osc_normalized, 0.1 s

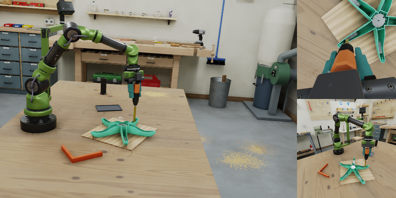R 466 85 173, 12 -13 -98, -74 -67 0, 36. Camera 527 -1404 626, 1 95 -30, 100 2 7

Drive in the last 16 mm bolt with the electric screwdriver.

[-0.003, 0.002, -0.009, 0.000, 0.000, 0.000, 0.45]
